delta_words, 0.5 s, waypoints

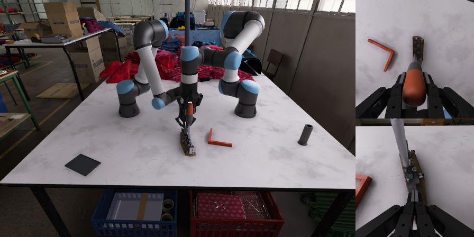R 36 635 919, -3 73 -69, -100 0 4, 0. L 52 459 839, 2 100 -2, -97 1 -23, 35. Camera 686, -1 52 85, 100 1 0

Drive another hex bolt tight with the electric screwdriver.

R down 5 tipaway 0 L down 7 away 1 tipaway 0 close 9
